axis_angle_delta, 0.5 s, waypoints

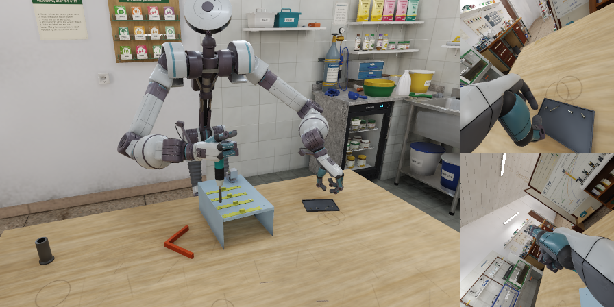R 782 -93 376, -5 100 4, 100 5 3, 0, tips 84 118 98, 32 50 84, 7 50 84. L 717 363 64, -2 -1 -100, -87 -50 2, 7, tips 24 -36 133, 27 -73 135, 9 -54 93. Base. Camera 1755 -470 752, -88 30 -37, 33 94 -1

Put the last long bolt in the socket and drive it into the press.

right position: 0.0 0.0 0.1; rotation: -1.00 0.00 0.07 0.6; thumb: -0.1 0.0 0.0; index: 0.0 0.2 -0.7; middle: 0.1 0.2 -0.8
left position: 0.6 -0.3 -2.2; rotation: 0.10 -0.32 0.94 10.6; gripper: 0.0; thumb: 0.2 -1.6 -0.6; index: 0.3 1.5 -0.7; middle: 0.0 0.1 -0.4
base: 0.0 0.0 0.0
